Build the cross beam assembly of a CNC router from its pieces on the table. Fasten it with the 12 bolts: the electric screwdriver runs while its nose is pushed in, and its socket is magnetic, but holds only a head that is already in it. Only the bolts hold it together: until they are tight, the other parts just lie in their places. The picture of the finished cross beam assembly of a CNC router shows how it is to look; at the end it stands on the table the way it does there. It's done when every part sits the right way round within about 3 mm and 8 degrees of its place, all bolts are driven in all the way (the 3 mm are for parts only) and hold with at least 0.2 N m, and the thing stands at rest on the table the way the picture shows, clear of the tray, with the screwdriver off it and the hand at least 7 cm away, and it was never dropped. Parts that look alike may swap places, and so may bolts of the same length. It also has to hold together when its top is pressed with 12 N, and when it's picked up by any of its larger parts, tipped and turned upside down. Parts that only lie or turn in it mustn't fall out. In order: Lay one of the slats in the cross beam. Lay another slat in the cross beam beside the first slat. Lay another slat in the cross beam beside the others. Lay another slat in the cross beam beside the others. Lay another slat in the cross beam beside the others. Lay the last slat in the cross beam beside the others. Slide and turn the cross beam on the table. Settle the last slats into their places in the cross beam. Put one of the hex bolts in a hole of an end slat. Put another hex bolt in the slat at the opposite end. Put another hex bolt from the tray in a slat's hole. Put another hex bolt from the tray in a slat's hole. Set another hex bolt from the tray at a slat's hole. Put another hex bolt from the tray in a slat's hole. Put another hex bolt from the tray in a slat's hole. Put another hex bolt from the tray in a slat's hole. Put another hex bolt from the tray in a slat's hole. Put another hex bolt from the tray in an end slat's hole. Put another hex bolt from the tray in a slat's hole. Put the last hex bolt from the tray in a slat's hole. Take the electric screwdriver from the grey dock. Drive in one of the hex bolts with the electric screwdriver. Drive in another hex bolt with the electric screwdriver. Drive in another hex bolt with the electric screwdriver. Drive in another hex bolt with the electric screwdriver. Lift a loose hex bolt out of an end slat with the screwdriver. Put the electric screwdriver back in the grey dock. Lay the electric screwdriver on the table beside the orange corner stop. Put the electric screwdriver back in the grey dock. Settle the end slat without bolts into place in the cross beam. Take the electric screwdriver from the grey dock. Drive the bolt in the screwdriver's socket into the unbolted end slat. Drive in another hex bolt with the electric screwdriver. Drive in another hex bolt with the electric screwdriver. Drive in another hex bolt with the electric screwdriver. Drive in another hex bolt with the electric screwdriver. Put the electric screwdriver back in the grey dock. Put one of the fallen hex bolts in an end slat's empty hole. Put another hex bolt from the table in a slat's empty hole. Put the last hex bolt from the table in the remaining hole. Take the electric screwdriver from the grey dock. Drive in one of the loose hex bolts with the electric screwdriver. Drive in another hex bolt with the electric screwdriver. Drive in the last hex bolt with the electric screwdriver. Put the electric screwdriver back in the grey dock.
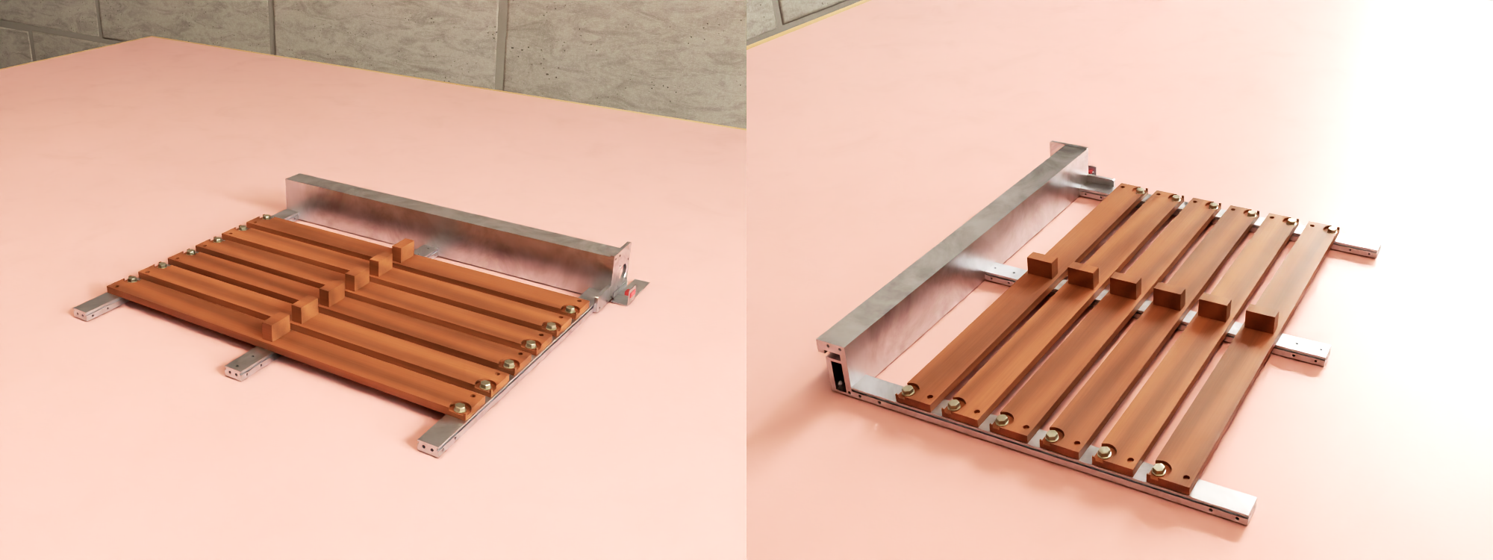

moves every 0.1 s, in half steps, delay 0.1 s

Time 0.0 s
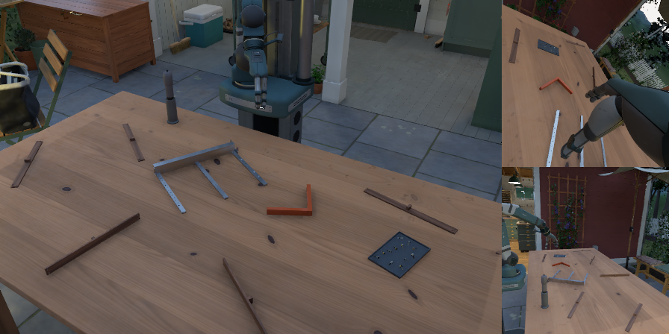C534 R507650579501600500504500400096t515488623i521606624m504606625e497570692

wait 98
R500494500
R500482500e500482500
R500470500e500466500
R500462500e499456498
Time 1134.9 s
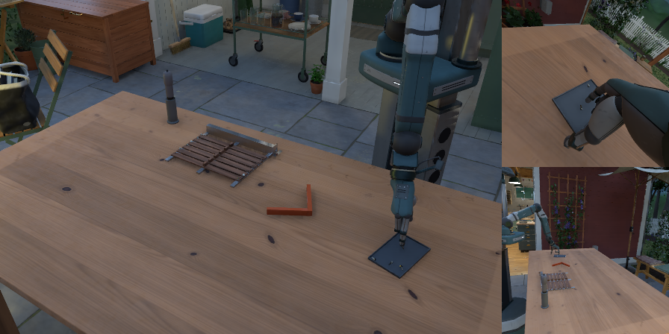C534 R604706488521598503458512410054t516499624i515594625m506543575e607569544

R519520515t499500500
R508520507
R503510501500500500500
hold
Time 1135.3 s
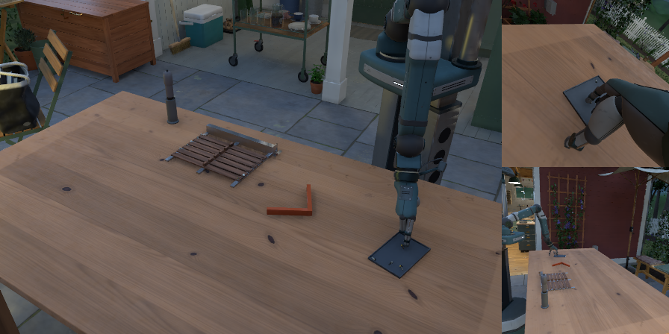C534 R607710490521598503459512410054t515500624i515594625m506543575e608571543

R498500501
R494500501
R492500502
R494500501500502500500
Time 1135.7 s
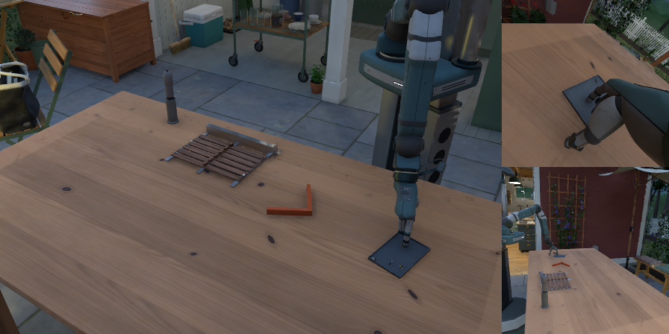C534 R606710490521598503459512410054t515500624i515594625m506543575e608572543

R495500503
R494500501
R494500501
R494500501500502500500
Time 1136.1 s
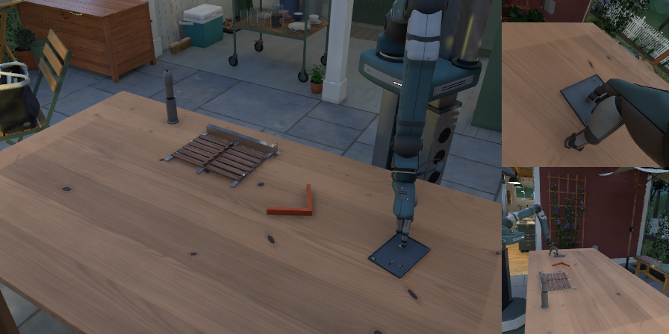C534 R605710490521598503458512410054t515500624i515594625m506543575e607572543

R493500499
R492498498
R492498498500502500500
R495498498
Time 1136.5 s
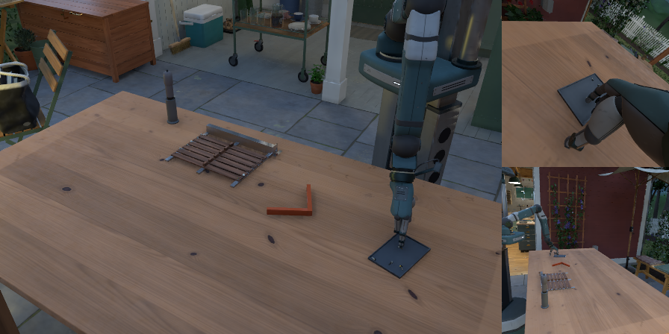C534 R603710490521598503457512411054t515500624i515594625m506543575e606572543

R500494500
R503488501
R503486501
R497486495498498501500t500505498i500492495
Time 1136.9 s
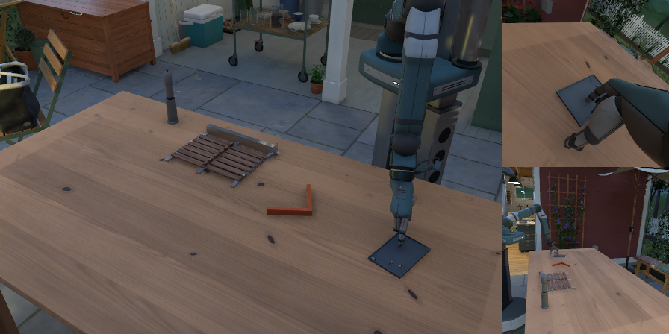C534 R603708490521598503457512411054t515500624i515594625m506543575e606570543

R481490478493500504500t500510493i500487487
R467496463487500505500t500513485i501486483
R459502458484500509500t501511485i501490488
R460504465486500508500t501511489i501490495
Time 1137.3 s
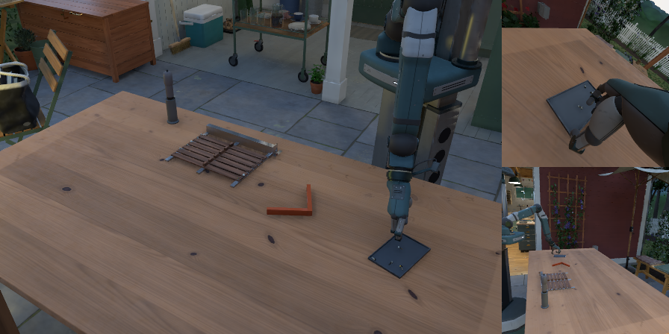C534 R598706484518598496457504410033t515513614i516578610m506543575e605571544

R468510474491502505500t501511495i501490499
R477512483t501511498i501488500
R489508492498502501500t501510500i501495500
Rt501506500i501495500
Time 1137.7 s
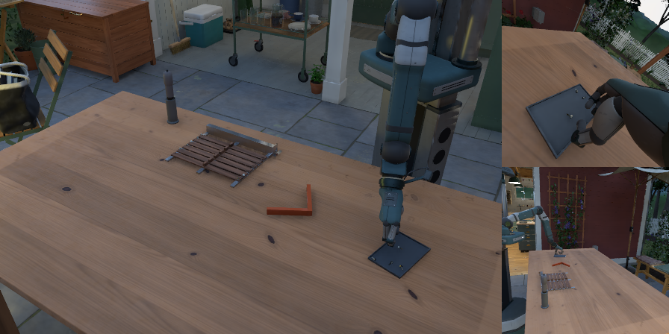C534 R592708479515598491456498410014t517525606i517566608m506543575e601575542

Rt501504500i501496500
Rt499496499i500497499m500500499
Rt500498499i501495498m500500498
Rt500502498i501494497m500500497
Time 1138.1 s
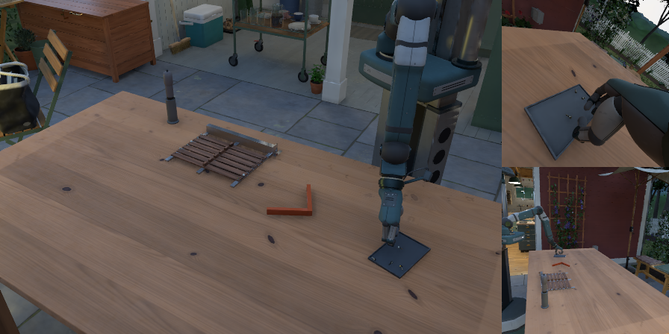C534 R592709479515598490456498410009t517528606i518562608m506543574e601576542

Rm500500497
Rt500504499i500497499m500500497
Rt500503499i500499500m500500497
Rt500501501i499505503m500500502
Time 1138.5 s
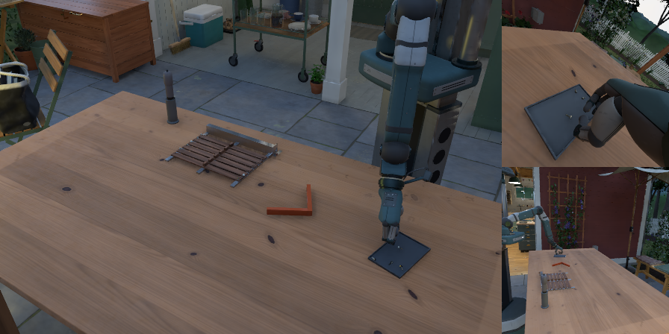C534 R592709479515598490456498410002t517532605i519556605m506543570e601576542

Rt500500502m500500502
Rm500500502
Rm500500502
hold
Rm500500502
hold
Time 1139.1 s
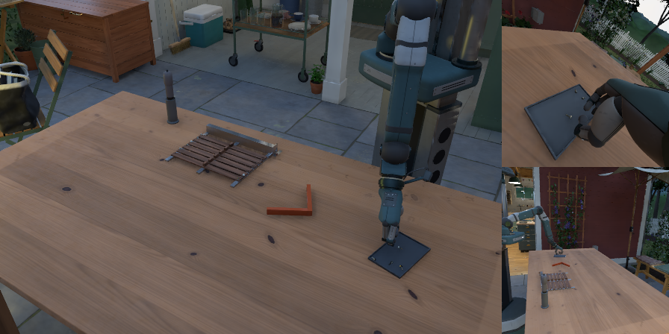C534 R592709479515598490456498410004t517533607i518561608m507543574e601576542

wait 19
R504504498t500501500
R513512495498496501500
R521520493498494501500
R521526493498494501500
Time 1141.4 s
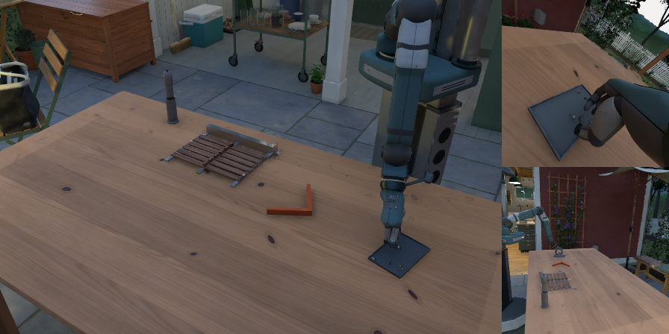C534 R594710478515598490457497410004t517533607i518561608m507543574e602577541

R517526493
R510522497
R504516498
hold
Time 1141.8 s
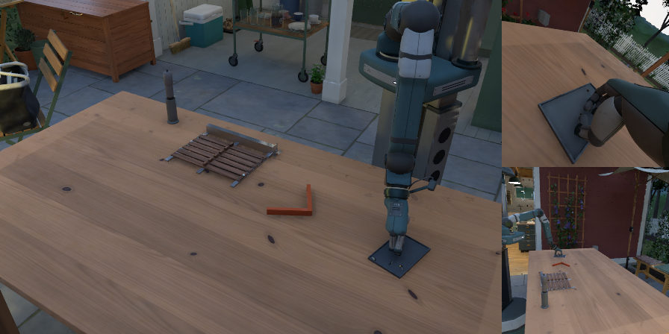C534 R597716477515598490459497409004t517533607i518561608m507543574e604582539

hold
Rt500502501i500496500
Rt500504501i500495500
Rt500503500i501494499
Rt500502500i501494500
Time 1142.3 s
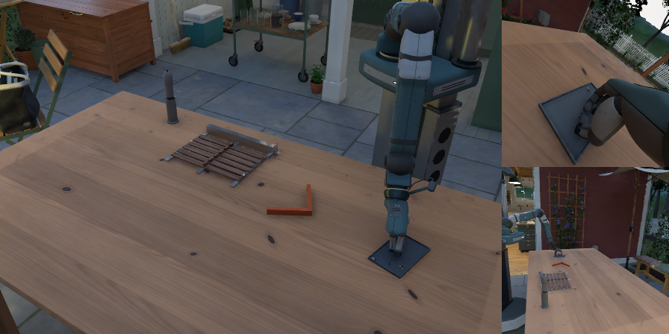C534 R597716477515598490459497409000t518535606i518558608m507543574e604583539

Rt500501500i501495500
Rt500502500i500496500
hold
Rt500503500
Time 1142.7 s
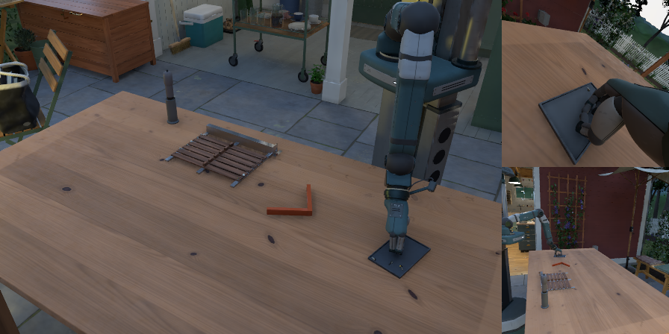C534 R597716477515598490459497409000t518538606i519552608m507543574e604583539

Rt500500499i500498499
Rt500502499i501496498m500500499
Rt500502498m500500497
Rt501503499i501496498
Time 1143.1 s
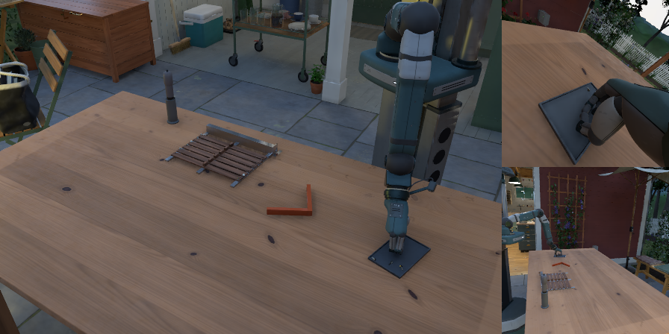C534 R597716477515598490459497409000t518538606i519551608m507543574e604583539

Rt501504498m500500497
Rt501505498i501495497m500500497
Rm500500497
Rm500500497
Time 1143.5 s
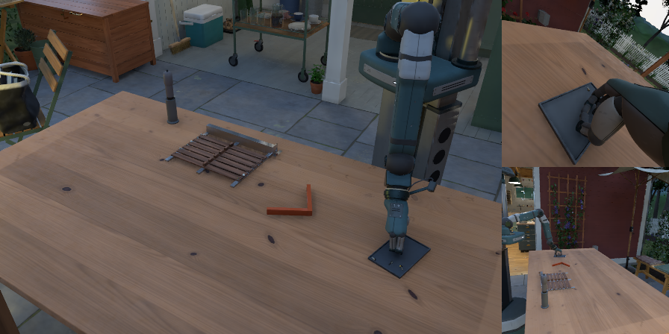C534 R597716477515598490459497409000t518538606i520551608m507543569e604583539

Rm500500497
Rm500500497
Rm500500497
Rm500501498
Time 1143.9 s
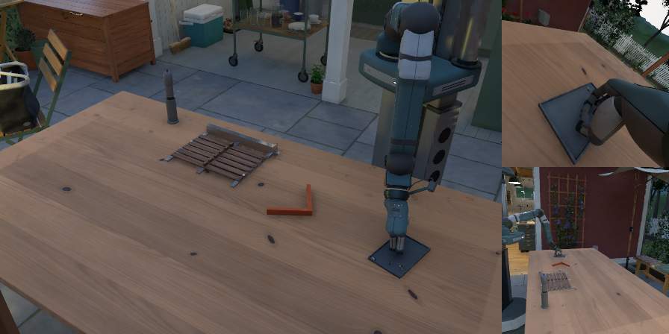C534 R597716477515598490459497409000t518538606i520551608m507543565e604583539

Rm500501498
R500500500
R500496500m500501499
R500492500t501505497
R500488500
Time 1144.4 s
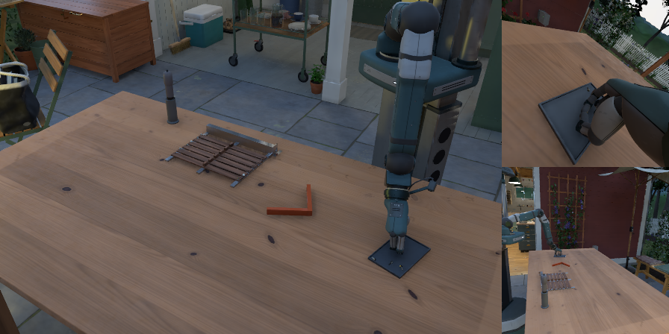C534 R597715477515598490459497409000t518538606i520551608m507545563e604582539

R500486500
R501486502
hold
hold
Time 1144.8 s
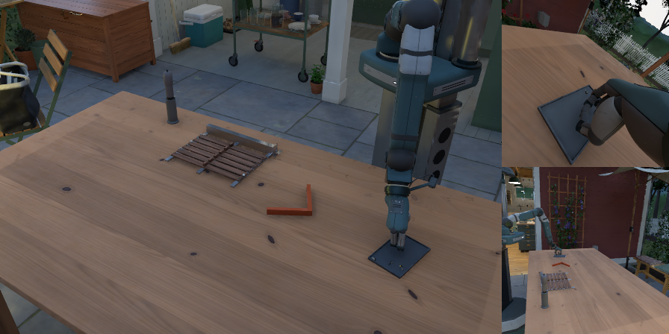C534 R597713477515598490459497409000t518538606i520551608m507545563e604580540

hold
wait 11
R500488500
R498468501
R480454506500504500500
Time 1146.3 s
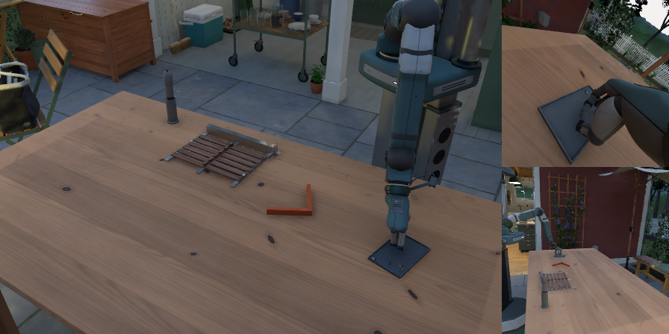C534 R597712477515598490459497409000t518538606i520551608m507545563e604579540

R453450514500510500500
R430462522499516498500
R412482531499520498500
R405496538500522500500
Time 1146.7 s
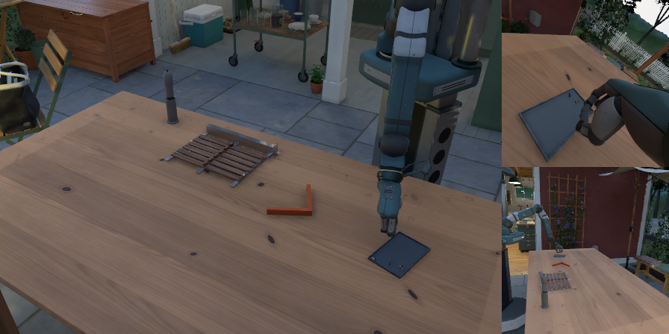C534 R588702480514598488453496412000t518538606i520551608m507545563e600570545

R402500541500522500500
R401502544500524500500
R401502549499524498500
R405502551499524498500
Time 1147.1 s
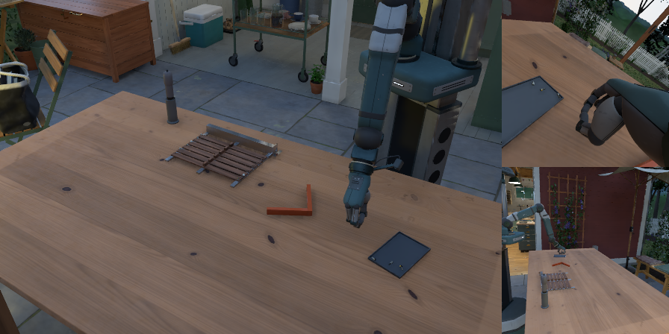C534 R568702488513598485438497421000t518538606i520551608m507545563e588570549

R407500555499524498500
R411498559500522500500
R412498564500524500500
R413498567499524498500
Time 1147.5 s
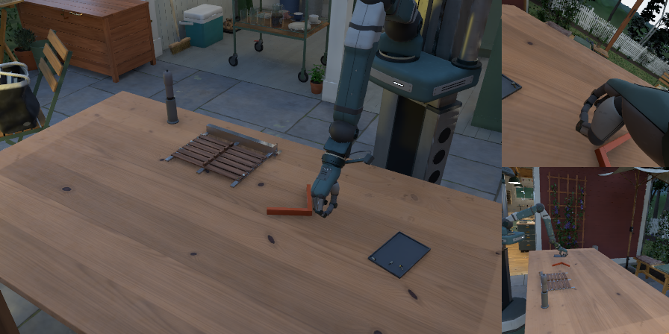C534 R548702499512598483425497433000t518538606i520551608m507545563e578569555

R417496570499524498500
R421498572499524498500
R425500577500524500500
R430500581500524500500
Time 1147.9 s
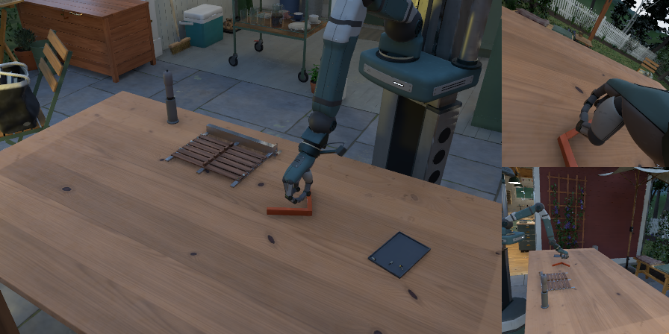C534 R531701514510597480414498449000t518538606i520551608m507545563e568568564

R432500584500524500500
R435502585500524500500t502505497
R436502589498524501500
R441500593498524501500
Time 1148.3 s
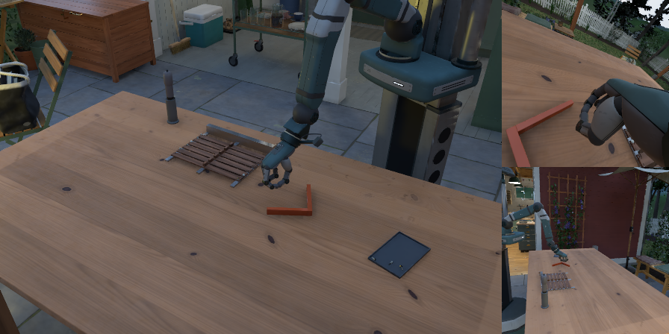C534 R516702531507597477406498465000t518538606i520551608m507545563e560568573

R446498597500524500500
R452498596500524500500
R455498597500524500500
R458500595500522500500
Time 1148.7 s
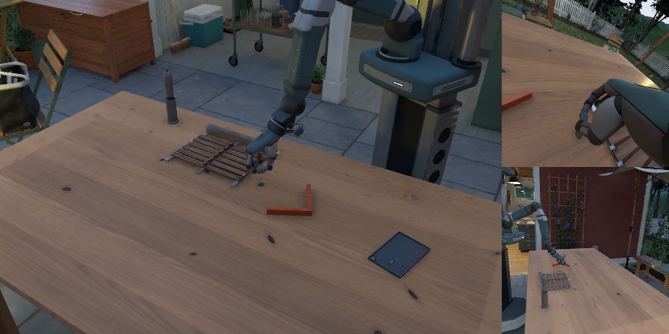C534 R505701551502597475402498482000t519538606i520551608m507545563e553567584

R464502590500520500500
R474510578500518500500
R480520563500514500500
R485530544502508499500
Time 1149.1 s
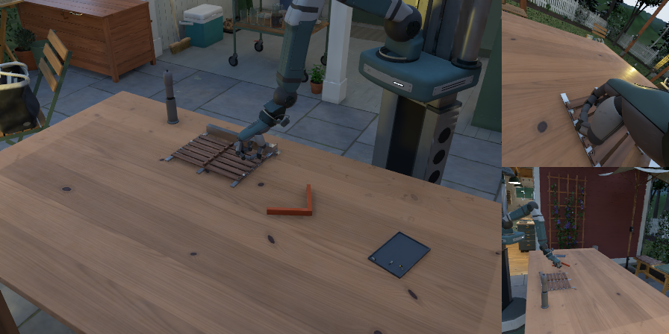C534 R497702569499597475400498498000t519538606i520551608m507545563e549568594

R494534522
R498526508
R499512503
hold
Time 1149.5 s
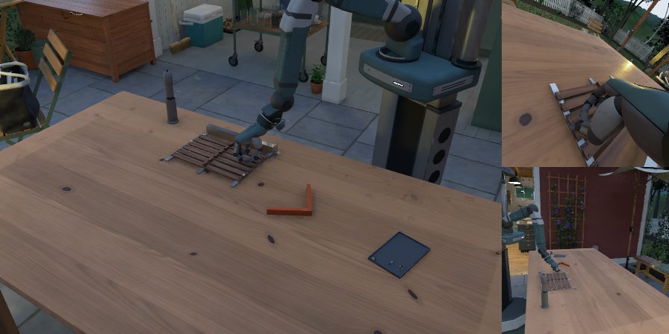C534 R495709575498597476400499501000t519538606i520551608m507545563e545573597

hold
hold
hold
R500500500t500506497
hold
